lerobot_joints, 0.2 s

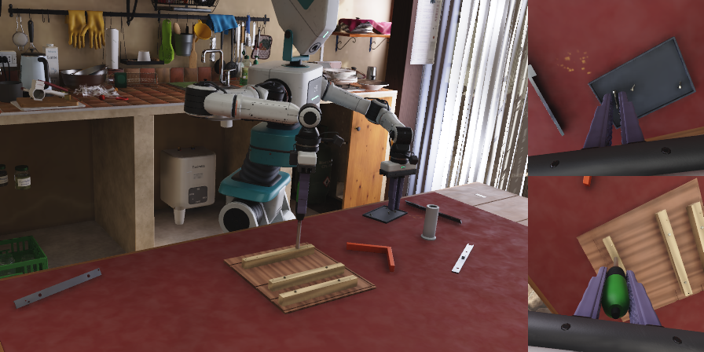R joints 76 113 -78 126 -87 87 -2, 244 -483 158, -1 -2 -100, 29 -96 2, 30. L joints 71 17 -87 86 -108 86 25, 460 37 25, 1 0 -100, -69 -72 0, 11. Torso joints 341. Base. Camera 589 -1949 702, -29 91 -29, 95 31 5
{"right_j1.pos": 76.3, "right_j2.pos": 112.5, "right_j3.pos": -78.0, "right_j4.pos": 126.4, "right_j5.pos": -86.9, "right_j6.pos": 87.3, "right_j7.pos": -2.4, "right_grip.pos": 23, "left_j1.pos": 71.2, "left_j2.pos": 16.6, "left_j3.pos": -86.9, "left_j4.pos": 85.7, "left_j5.pos": -107.5, "left_j6.pos": 86.2, "left_j7.pos": 25.5, "left_grip.pos": 9, "t1.pos": 341.2, "forward.pos": 0.0, "left.pos": 0.0, "turn_left.pos": 0.0}

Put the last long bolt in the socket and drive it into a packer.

{"right_j1.pos": 76.0, "right_j2.pos": 112.5, "right_j3.pos": -78.8, "right_j4.pos": 126.3, "right_j5.pos": -87.5, "right_j6.pos": 86.6, "right_j7.pos": -2.4, "right_grip.pos": 0, "left_j1.pos": 71.1, "left_j2.pos": 17.2, "left_j3.pos": -86.9, "left_j4.pos": 86.7, "left_j5.pos": -107.5, "left_j6.pos": 86.4, "left_j7.pos": 25.8, "left_grip.pos": 9, "t1.pos": 340.8, "forward.pos": -0.1, "left.pos": 0.0, "turn_left.pos": 0.0}
